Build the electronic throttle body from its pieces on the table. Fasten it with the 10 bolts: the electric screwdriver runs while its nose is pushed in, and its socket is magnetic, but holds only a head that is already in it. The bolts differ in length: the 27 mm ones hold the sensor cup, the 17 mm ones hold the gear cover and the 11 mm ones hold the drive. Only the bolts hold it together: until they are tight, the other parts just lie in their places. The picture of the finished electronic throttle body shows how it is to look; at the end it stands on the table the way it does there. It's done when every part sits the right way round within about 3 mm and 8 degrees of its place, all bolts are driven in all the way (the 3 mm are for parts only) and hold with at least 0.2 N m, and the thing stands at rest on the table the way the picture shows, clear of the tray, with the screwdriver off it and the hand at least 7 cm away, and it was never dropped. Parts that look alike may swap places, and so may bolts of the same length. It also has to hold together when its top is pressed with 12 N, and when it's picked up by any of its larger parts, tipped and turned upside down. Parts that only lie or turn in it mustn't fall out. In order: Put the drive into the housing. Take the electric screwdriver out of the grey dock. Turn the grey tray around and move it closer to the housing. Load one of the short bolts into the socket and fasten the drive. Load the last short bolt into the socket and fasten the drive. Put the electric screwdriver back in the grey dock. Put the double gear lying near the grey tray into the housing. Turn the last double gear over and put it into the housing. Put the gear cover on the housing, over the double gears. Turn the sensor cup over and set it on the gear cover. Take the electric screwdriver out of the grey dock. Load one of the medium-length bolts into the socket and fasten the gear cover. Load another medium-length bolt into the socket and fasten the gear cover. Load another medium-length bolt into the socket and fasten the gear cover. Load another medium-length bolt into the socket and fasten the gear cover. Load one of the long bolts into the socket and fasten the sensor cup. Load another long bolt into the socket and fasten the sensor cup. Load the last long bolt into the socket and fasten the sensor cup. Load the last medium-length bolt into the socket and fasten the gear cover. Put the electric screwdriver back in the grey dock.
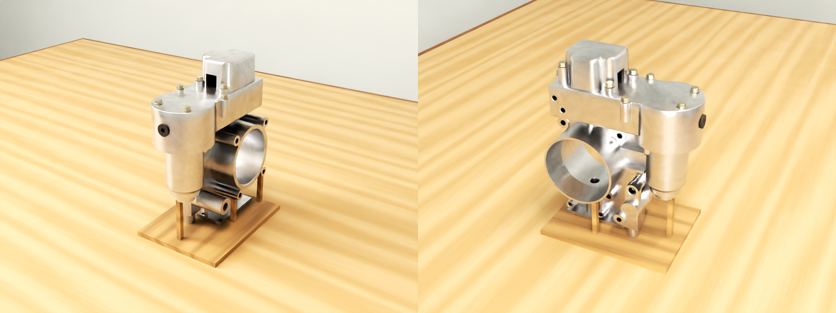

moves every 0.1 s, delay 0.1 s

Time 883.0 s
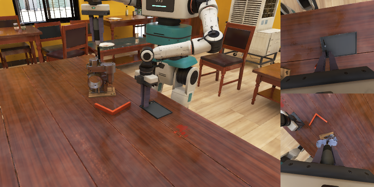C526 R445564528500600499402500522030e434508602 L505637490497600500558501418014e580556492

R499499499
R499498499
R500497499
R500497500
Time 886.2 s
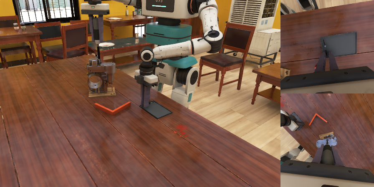C526 R444564528500600499402500522030e434507602 L505637490497600500558501418014e580556492

hold
hold
hold
hold
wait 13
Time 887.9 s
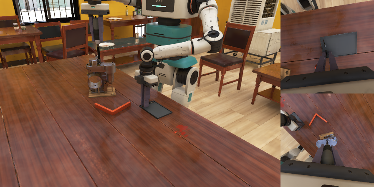C526 R444564528500600499402500522030e434507602 L505637490497600500558501418014e580556492

hold
hold
hold
hold
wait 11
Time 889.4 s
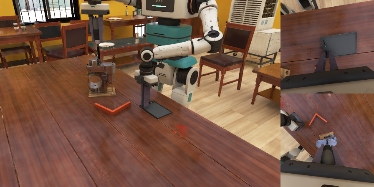C526 R444564528500600499402500522030e434507602 L505637490497600500558501418014e580556492

hold
hold
hold
hold
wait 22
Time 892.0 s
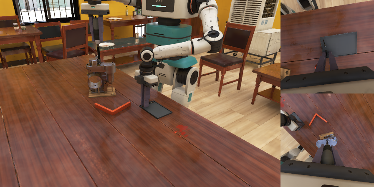C526 R444564528500600499402500522030e434507602 L505637490497600500558501418014e580556492

hold
hold
hold
hold
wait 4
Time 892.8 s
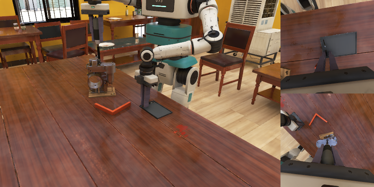C526 R444564528500600499402500522030e434507602 L505637490497600500558501418014e580556492

hold
hold
hold
hold
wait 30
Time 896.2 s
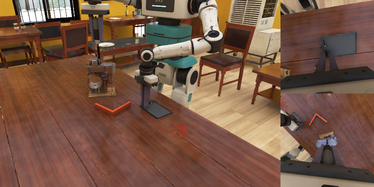C526 R444564528500600499402500522030e434507602 L505637490497600500558501418014e580556492

hold
hold
hold
hold
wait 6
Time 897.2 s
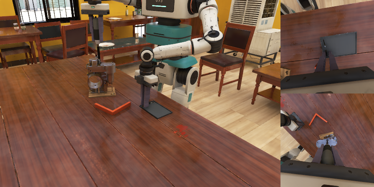C526 R444564528500600499402500522030e434507602 L505637490497600500558501418014e580556492

hold
hold
hold
hold
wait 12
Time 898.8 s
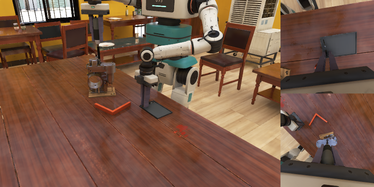C526 R444564528500600499402500522030e434507602 L505637490497600500558501418014e580556492

hold
hold
hold
hold
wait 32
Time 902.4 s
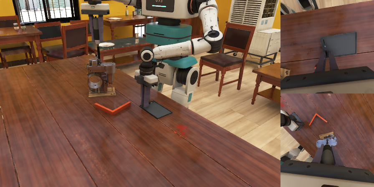C526 R444564528500600499402500522030e434507602 L505637490497600500558501418014e580556492

hold
hold
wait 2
R500499499 L501502498
R500499498 L501500499
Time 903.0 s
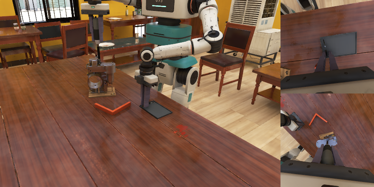C526 R444564528500600499402500522030e434507602 L505637490497600500558501418014e580556492

R500500498 L500499499
R500500498 L499499499499501500500
hold
L500499499
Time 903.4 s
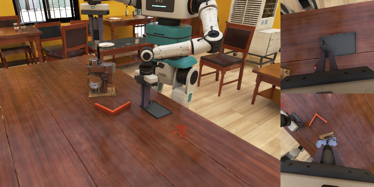C526 R444564527500600499402500522030e434508601 L505637490498600499557500418013e580555492

hold
L501500499
hold
L501501500
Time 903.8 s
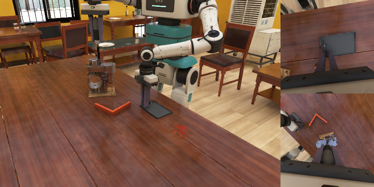C526 R444564527500600499402500522030e434508601 L505637489498600499557500418013e580555491

L501502500
L501503500
hold
hold
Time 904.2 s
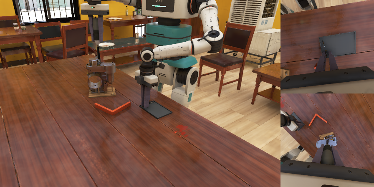C526 R444564527500600499402500522030e434508601 L505638489498600499557500418013e580556492

hold
hold
hold
hold
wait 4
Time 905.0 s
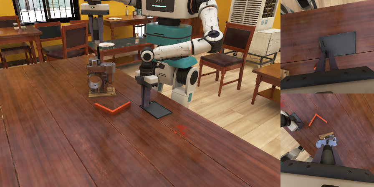C526 R444564527500600499402500522030e434508601 L505638489498600499557500418013e580556492

hold
hold
hold
hold
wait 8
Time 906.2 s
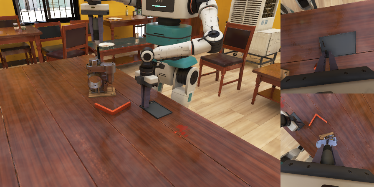C526 R444564527500600499402500522030e434508601 L505638489498600499557500418013e580556492

hold
hold
hold
hold
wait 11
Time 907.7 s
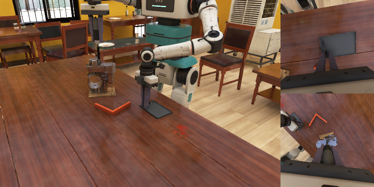C526 R444564527500600499402500522030e434508601 L505638489498600499557500418013e580556492

hold
hold
hold
hold
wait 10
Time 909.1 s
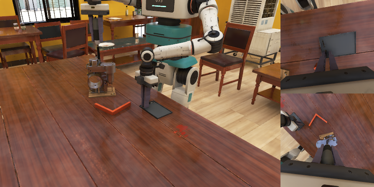C526 R444564527500600499402500522030e434508601 L505638489498600499557500418013e580556492

hold
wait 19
R500500500
hold
R500500500
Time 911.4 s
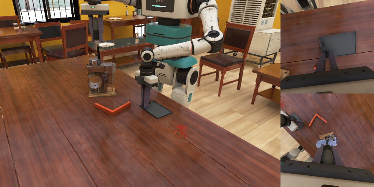C526 R444564527500600499402500522030e434508601 L505638489498600499557500418013e580556492

R500501500
hold
R500500500
hold
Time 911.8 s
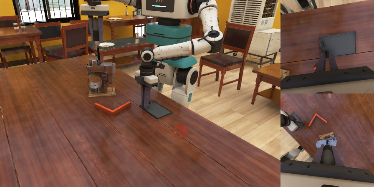C526 R444565527500600499402500522030e434508601 L505638489498600499557500418013e580556492

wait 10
R499499500
R499500500
R499501500
R500502499
R500502500
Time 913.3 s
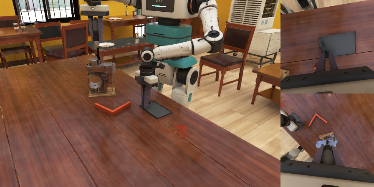C526 R444565527500600499402500522030e434508601 L505638489498600499557500418013e580556492

R500501500
R500501500
R500501500
hold
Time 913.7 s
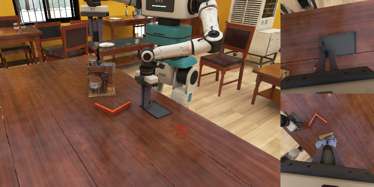C526 R444566527500600499402500522030e434509601 L505638489498600499557500418013e580556492

hold
hold
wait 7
R500500500
R500497500
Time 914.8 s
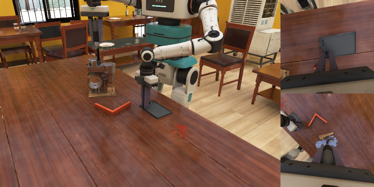C526 R444566527500600499402500522030e434509601 L505638489498600499557500418013e580556492

R500496500
hold
R501499500
R500501500
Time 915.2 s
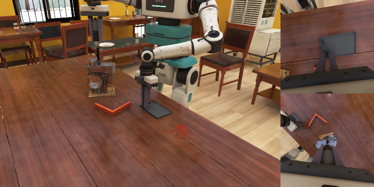C526 R444565527500600499402500522030e434508601 L505638489498600499557500418013e580556492

R500502500
R500502500
hold
hold
